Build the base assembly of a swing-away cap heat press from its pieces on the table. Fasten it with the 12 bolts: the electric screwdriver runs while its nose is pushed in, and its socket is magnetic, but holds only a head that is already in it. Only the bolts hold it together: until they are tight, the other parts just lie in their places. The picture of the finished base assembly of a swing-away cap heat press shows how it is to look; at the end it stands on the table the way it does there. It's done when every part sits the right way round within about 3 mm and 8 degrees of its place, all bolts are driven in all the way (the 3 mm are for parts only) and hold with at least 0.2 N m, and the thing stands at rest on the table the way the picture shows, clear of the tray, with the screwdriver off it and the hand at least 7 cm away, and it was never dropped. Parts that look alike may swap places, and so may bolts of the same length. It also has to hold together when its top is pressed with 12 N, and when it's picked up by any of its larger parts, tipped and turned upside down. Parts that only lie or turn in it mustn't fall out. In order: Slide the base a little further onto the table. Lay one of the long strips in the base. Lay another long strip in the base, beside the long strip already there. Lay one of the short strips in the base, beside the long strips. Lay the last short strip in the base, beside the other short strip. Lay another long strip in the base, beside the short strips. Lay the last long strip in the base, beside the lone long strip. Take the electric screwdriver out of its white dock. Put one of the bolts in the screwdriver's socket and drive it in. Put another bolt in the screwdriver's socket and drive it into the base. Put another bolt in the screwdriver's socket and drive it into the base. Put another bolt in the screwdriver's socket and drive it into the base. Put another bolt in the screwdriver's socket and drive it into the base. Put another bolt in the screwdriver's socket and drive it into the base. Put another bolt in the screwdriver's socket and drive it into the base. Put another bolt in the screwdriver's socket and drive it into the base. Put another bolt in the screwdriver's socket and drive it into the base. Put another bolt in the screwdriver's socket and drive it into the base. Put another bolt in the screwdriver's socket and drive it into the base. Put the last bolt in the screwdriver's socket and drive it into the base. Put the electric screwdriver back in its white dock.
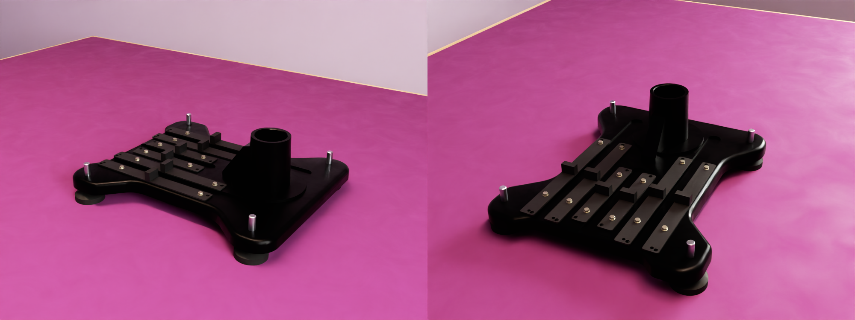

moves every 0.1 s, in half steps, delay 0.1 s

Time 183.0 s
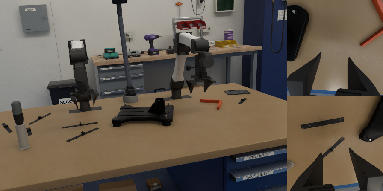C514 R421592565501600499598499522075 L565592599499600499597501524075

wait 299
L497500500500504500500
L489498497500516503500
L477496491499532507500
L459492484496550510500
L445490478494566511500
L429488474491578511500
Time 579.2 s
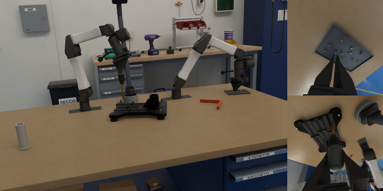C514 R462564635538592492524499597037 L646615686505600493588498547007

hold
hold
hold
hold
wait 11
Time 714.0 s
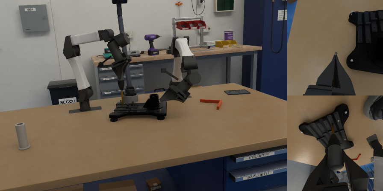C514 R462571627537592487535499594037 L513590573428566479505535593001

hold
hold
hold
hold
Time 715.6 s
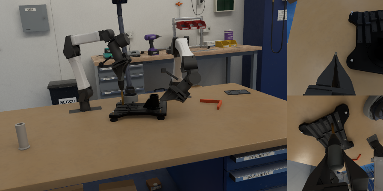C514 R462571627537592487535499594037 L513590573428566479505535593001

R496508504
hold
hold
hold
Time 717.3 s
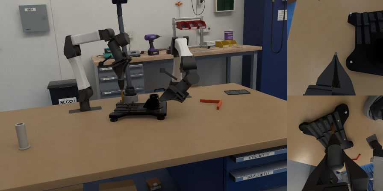C514 R462568627537592486536500593037 L509590575427566482508535593001

R541432439473556467500 L423490539501520501500
R554430427471566456500 L425486540504520501500
R559426423469570449500 L437482539503514500500
R563418421469570440500 L454482534504510499500
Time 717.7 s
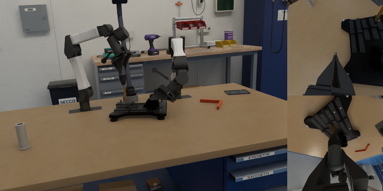C514 R466560620542584467558503582037 L498589580426566490518535592001

R563414421471570436500 L470482524501504499500
R561416423475568432500 L486488514
R559424425476566431500
R554430430478564426500 L500498503
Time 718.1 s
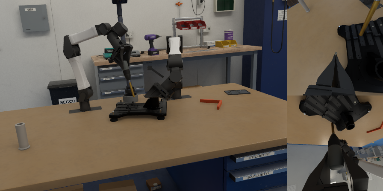C514 R472552611548569446578495562037 L494587583425566492521535591001

R547438434479562428500
R540440438481558429500
R533442445484550435500
R526450455486540443500
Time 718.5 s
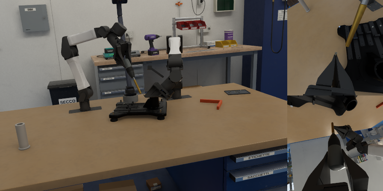C514 R475550605547554430588479543037 L494587584425566492520534592001

R517462469489526457500
R510474482492514472500
R506482492494506486500
R504486496496500493500
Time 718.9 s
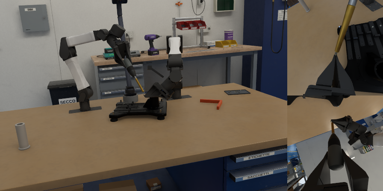C514 R475549603546548426589471536037 L494587584425566492520534592001

R506486497
hold
hold
R507484496
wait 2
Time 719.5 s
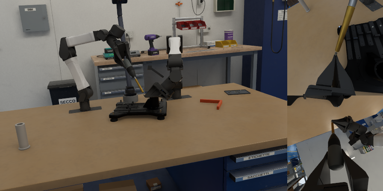C514 R475550603546549426589472536037 L494587584425566492520534592001

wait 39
R509480494496502490500 L503498500497500497500
R510478493 L504494501494502494500
L504492501
L503490503496502496500
L501490504500500497500
L500492506
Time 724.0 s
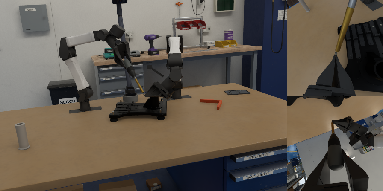C514 R475549603546549426589471536037 L494586584426567491521536591001

L499492507
L499492507
L497492506
L497490503500500500500
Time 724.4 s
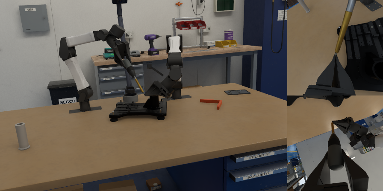C514 R475549603546549426589471536037 L494585584426566491521536591001

L500492503
L503490500
L504492501499500501500
hold
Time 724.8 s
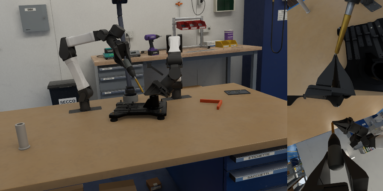C514 R475549603546549426589471536037 L494584584426566491521536591001

R511480494496502490500 L499496504
L494496506
L493496504499500501500
L493496501
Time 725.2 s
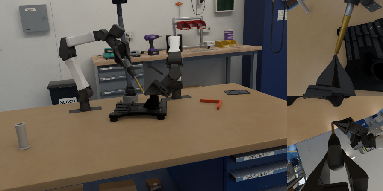C514 R475549603546549426589471536037 L494584585426566491521536591001

L494498500
L494500497501500501500
hold
L499498499
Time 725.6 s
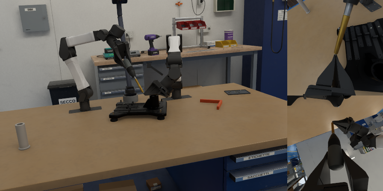C514 R475549603546549426589472536037 L494585585426566491521536591001

L503496500
L504494501
L506492503501500501500
L503490506499500501500
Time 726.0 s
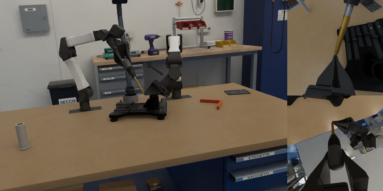C514 R475549603546549426589471536037 L494584585426567491521536591001

L499490507
L493492507
hold
L493492501500500503500
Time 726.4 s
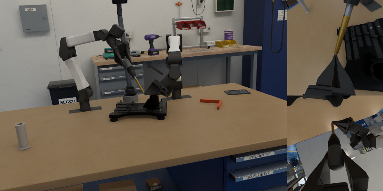C514 R475549603546549426589471536037 L494584585426567491521536591001

L494492500501500504500
L494492500503500503500
hold
hold
L494494503
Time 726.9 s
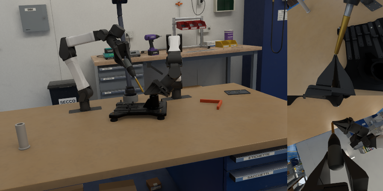C514 R475549603546548426589471536037 L494584585426567490522536591001

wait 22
R511480494493496493500
R516476496487486498500 L494490506504500507500
R520474497479472507500
R523476500472458514500 L497486506501502507500
R523476500466446520500 L499486504
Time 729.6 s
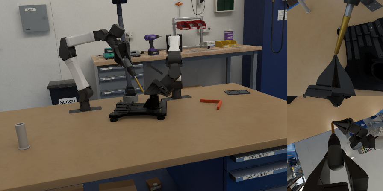C514 R475549603548548427588476542037 L494584585426567491521536591001

R523476500462440524500 L500486503500502506500
R521476502460436525500
R521478504460436525500 L496488504500502506500
R520478503460436525500
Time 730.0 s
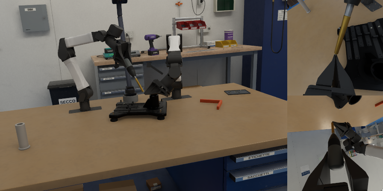C514 R476549603558547434577495564037 L494584585426567490521536591001

R520480503460436525500 L491490503
R517482503460436525500
R514484506462436527500 L490492501
R514486506462438529500
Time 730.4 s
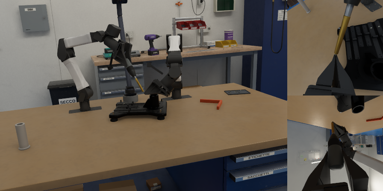C514 R476550604568548444556516581037 L494583585426567491521536591001

R513488504462438529500 L493496501
R511488503463440528500
R513488502466442525500
R511486500472452520500 L496494501
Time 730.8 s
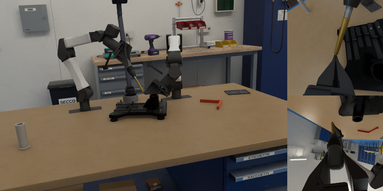C514 R476550604572552455530535589037 L494584585426566491521536591001

R511482497477466511500 L497492503500500503500
R511478494483480503500 L500492503
R513474493487490496500
R514470492490496490500 L504496499499500501500
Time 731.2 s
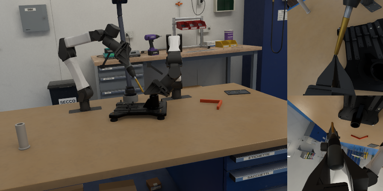C514 R476550604574555462514543589037 L494584585426566491521536591001

R514468492 L504504493499500499500
R516468490 L507510490497500497500
L507516490
R516470490492498489500 L510518490499498496500
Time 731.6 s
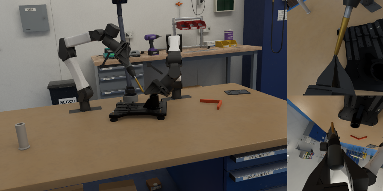C514 R476550604574555462513544589037 L494583585426566490521537591001

hold
R516468493 L509516492
hold
hold
hold
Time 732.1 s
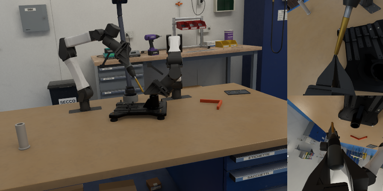C514 R476550604574556462513544589037 L494584585425565491520536591001

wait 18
L509514492
L504508493496500496500
L503506494497500497515
L503504494497500497511
L503504497
hold
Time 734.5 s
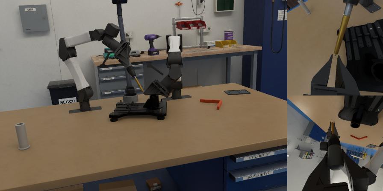C514 R476550604574555462513544589037 L494584584425565491521536591012

hold
L503504500
L504506501499502499500
L508504503500502500500
L511504500
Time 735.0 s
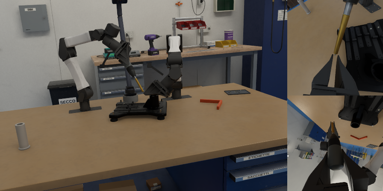C514 R476550604574555462513544589037 L495584585425566491521536591012

L514504500
L513502499
L513502496
L511502494500502503500
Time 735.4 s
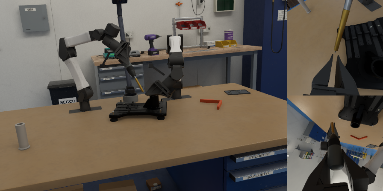C514 R476550604574555462513544589037 L497585584425566491521536591012

L509502497
hold
hold
hold
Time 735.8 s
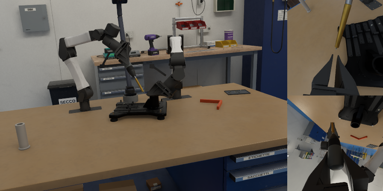C514 R476550604574555462513544589037 L498585583425566491521536591012

hold
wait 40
R511474494493500490500 L500500500
R500488508506504497500 L509510494496504499500
R486502525524510507500 L523524489489506494500
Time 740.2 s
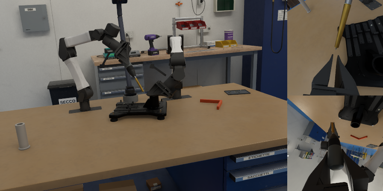C514 R476549604574555462513544589037 L498586583425566491521536591012

R470508549541516519500 L551538481482506487500
R458510569555522527500 L581548477476504481500
R454502585561526533500 L609550477472502474500
R461496589561528533500 L627548478471502470500
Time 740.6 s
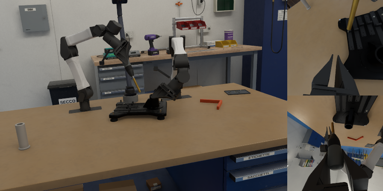C514 R473549611566568469515528595037 L507590580429568486523542588012

R502504574556530532500 L639546484472502469500
R548520554549528530500 L643544488473502467500
R586538536542526529500 L644544495476502467500
R604548523535524524500 L644540501479504467500
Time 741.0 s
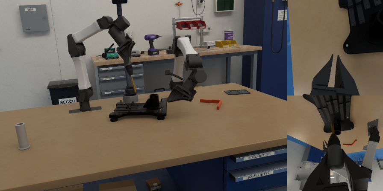C514 R481551620550585482524506597037 L531596576440575473526550582012

R603552519528520520500 L644538510482504467500
R595554516521516516500 L644536518485504467496
R573552515513510507500 L641534527488506467500
R549544510507506501500 L638534532490506467500
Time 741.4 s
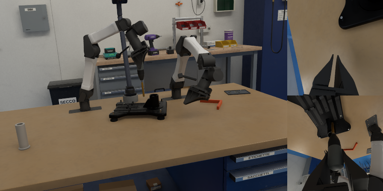C514 R494560622541591488530499595037 L552600578451580466532553579007

R524532507501502499500 L634536542492506466500
R516520504500500497500 L631536550495506466500
L628536559496506467500
R513496499 L627530563497508466500
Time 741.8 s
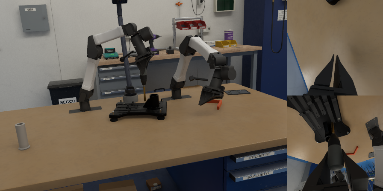C514 R495564623538592489530499596037 L569604583462585463537550578007

L624524569499508467500
L624520574499510467500
L620520582502510467500
L617522584504510470500
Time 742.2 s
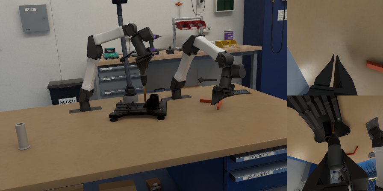C514 R495564623538592489530499596037 L588607592474589462544546577007

L617522587507510470500
L615522589509510472500
L612520597510512473500
L607518605512512475500
